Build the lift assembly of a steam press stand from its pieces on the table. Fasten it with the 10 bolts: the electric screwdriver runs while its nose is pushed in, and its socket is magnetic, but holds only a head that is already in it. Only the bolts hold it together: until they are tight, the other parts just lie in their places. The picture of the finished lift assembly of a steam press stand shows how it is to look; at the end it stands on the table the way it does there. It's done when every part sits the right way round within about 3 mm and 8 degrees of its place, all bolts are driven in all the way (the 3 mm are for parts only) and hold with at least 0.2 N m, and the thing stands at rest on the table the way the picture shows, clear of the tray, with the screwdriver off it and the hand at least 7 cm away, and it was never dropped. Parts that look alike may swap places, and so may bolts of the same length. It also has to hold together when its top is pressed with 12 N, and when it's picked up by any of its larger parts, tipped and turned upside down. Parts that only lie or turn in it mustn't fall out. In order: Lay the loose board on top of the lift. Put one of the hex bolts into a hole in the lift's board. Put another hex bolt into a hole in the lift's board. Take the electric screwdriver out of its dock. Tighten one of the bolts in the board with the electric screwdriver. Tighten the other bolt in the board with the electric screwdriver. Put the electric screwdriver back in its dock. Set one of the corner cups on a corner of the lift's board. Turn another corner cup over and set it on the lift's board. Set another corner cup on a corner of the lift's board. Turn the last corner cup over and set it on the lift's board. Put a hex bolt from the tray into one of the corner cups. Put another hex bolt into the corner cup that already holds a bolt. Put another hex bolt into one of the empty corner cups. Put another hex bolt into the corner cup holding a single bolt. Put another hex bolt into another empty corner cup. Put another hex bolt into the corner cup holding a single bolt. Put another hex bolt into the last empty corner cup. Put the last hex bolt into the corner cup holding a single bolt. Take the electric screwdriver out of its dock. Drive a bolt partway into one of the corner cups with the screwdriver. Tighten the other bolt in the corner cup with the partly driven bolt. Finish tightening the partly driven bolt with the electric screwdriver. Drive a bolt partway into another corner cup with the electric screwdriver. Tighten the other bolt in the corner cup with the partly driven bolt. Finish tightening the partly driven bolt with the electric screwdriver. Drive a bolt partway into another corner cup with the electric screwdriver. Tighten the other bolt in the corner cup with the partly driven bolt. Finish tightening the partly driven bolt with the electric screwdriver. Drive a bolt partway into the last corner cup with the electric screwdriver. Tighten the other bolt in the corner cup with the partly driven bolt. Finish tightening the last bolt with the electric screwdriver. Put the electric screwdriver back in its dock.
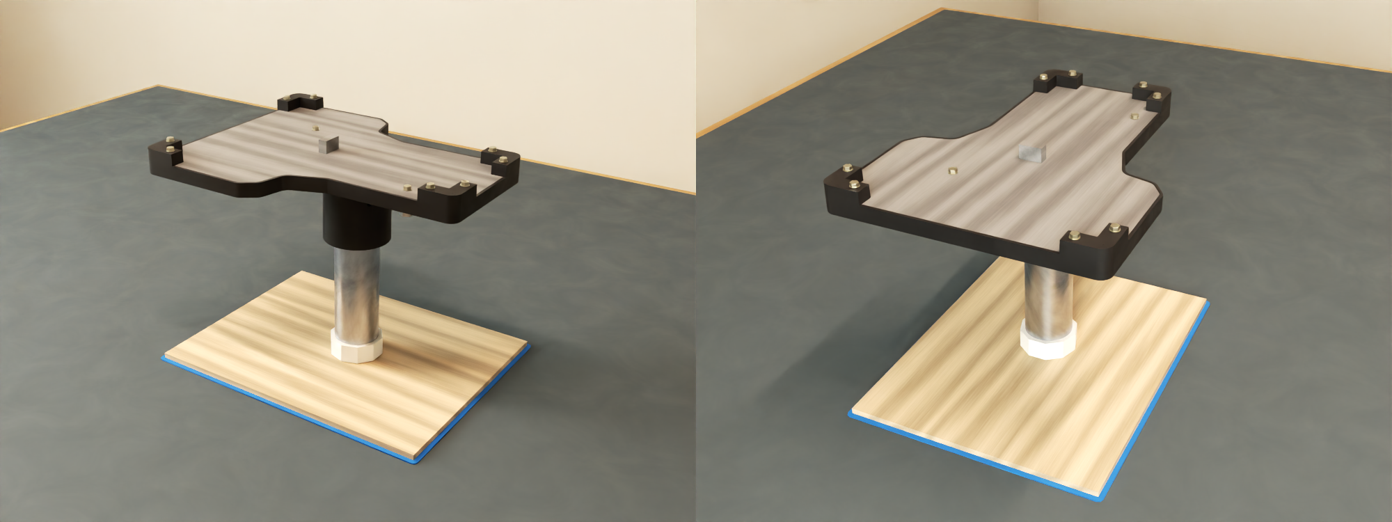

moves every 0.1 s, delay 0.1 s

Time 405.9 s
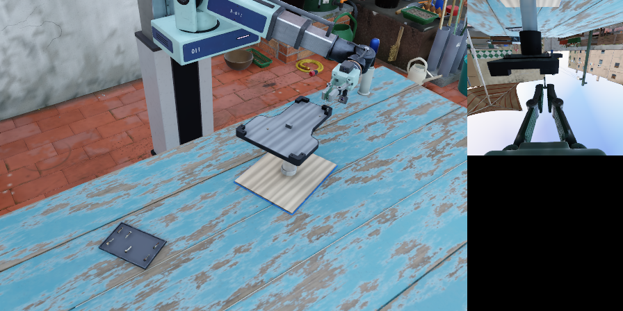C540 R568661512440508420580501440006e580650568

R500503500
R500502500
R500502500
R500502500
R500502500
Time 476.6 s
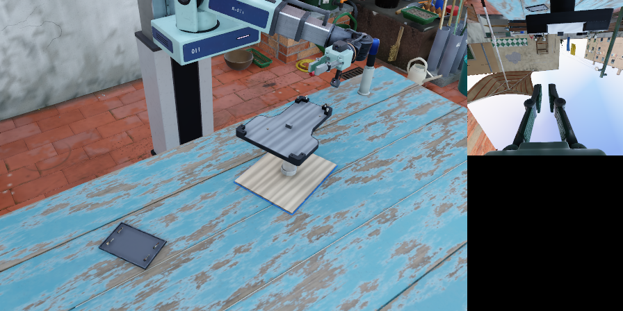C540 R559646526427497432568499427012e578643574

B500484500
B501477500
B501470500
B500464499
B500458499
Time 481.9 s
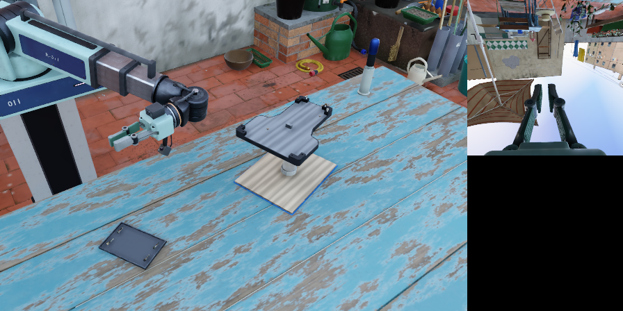C540 R432648440427501432568503427011e451643489

R497521497518497495500
R497523497521497495500
R496524499522496494500
R496525500521496493500
R496525500521496491500
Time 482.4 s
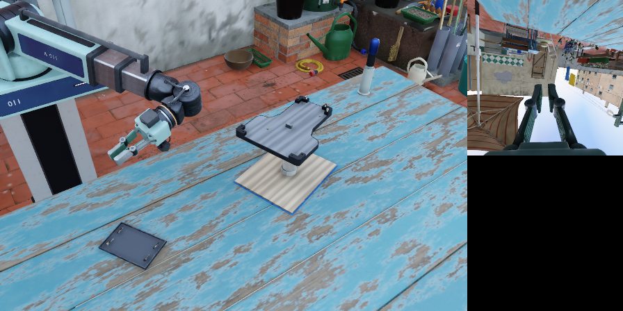C540 R430657439432528432573518434011e447639488

R496526498521497491500
R496527498521496490500
R495528498520496490500
R495527499520497489500
R496527498519497489500
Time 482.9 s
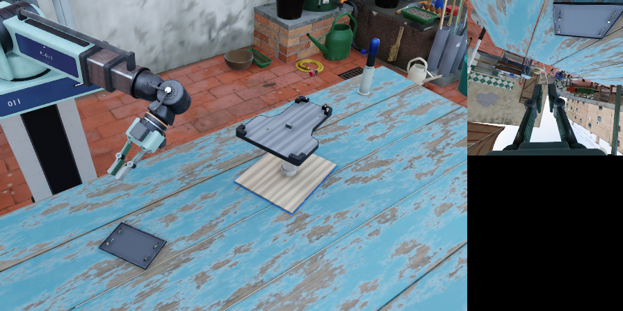C540 R428670438442558443580527446011e440634484

R496527498519497488500
R495527499519498487500
R495526499518498486500
R495527500518499485500
R495528500517499485500
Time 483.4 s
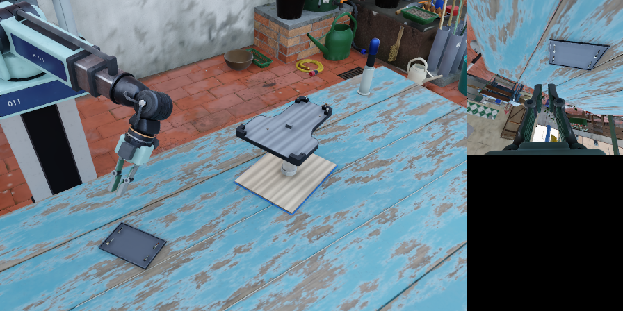C540 R426683437458582462587524457011e431633475

R495528499517500484500
R496528499516500484500
R497527499515501483500
R498526498513502483500
R498524497512503484500
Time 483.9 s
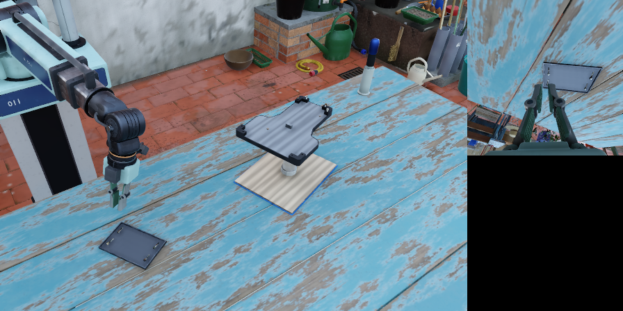C540 R424696437481597485591512461011e418636464

R498520497509503487500
R498515499507502490500
R499509500504501494500
R499505500
R500502500501500499500
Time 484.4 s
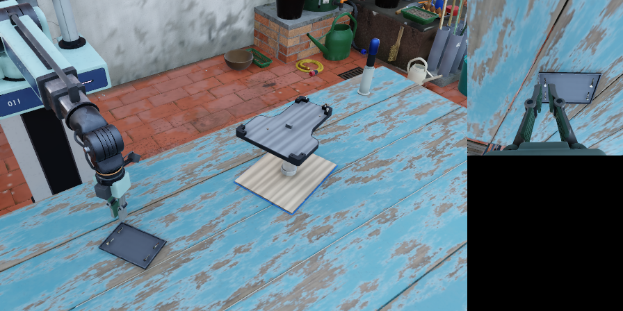C540 R423704436497600497591501459011e409641457

hold
hold
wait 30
R500501499
R499504497
R497508494
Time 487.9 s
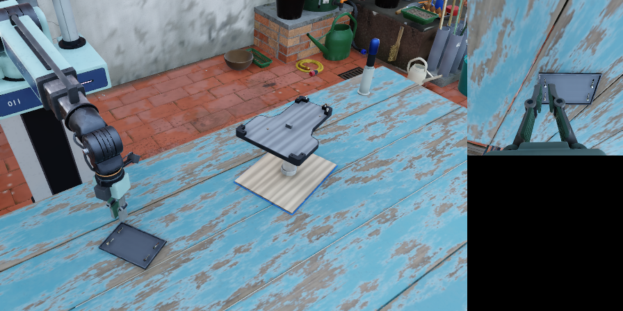C540 R423704436498600498591501459011e409642456

R495513491
R493516489
R493518489
R495517491
R497514493
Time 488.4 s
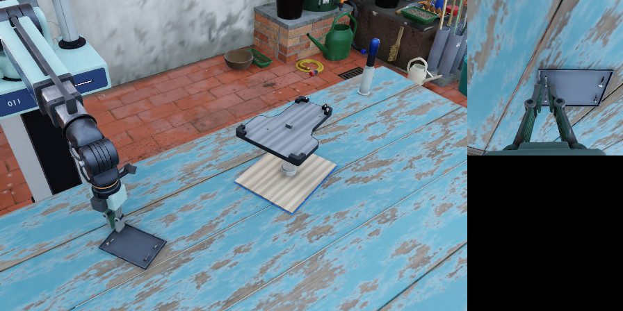C540 R421711432498600498591501459011e407647453

R498510496
R499506498
hold
R500501500499499500500
R501500500500498500500
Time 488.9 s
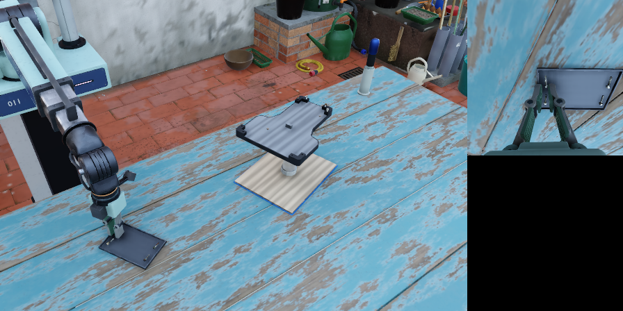C540 R420714430498600498591501459011e407651451

R502500499500495500500
R503501498500490500500
R504501498500486500500
R505501499500485500500
R505501499500487500500
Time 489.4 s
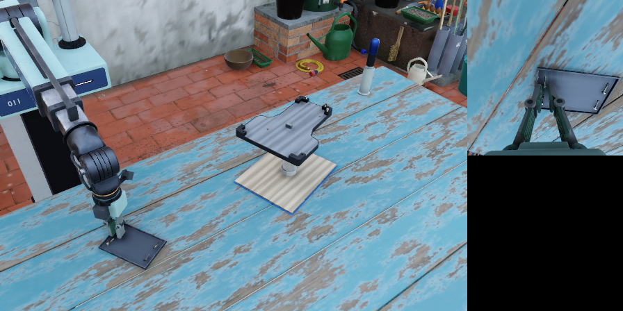C540 R421714430498600498596501472011e407651451

R504500499500491500500
R502500499
R500501499500498500500
R500502500
R500503500
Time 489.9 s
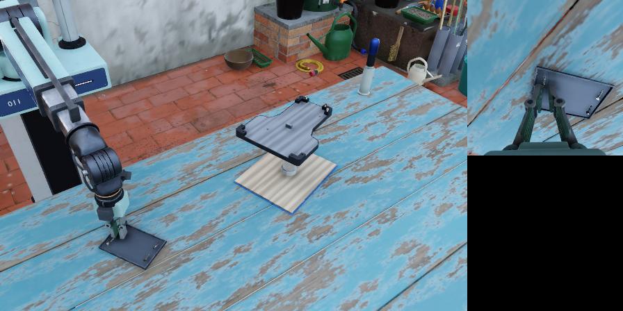C540 R422715429498600498598501483011e409651450

hold
R500502500
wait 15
R500501500500504500500
R499500500500509500500
R499500500500512500500
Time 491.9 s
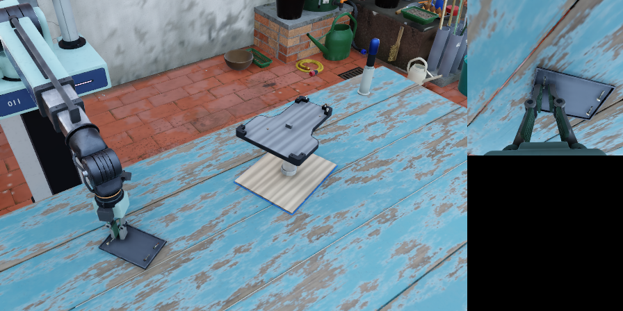C540 R423715429499600498598501482011e409651450

R499500500500513500500
R499501500500509500500
R499501500500505500500
hold
hold
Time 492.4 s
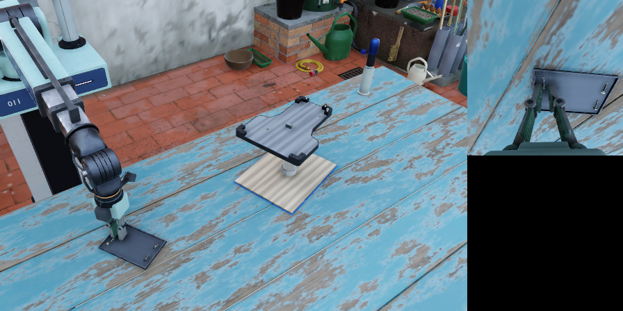C540 R422715430498600498594501467011e408651450

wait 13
R500501500500500500489
hold
hold
hold
hold
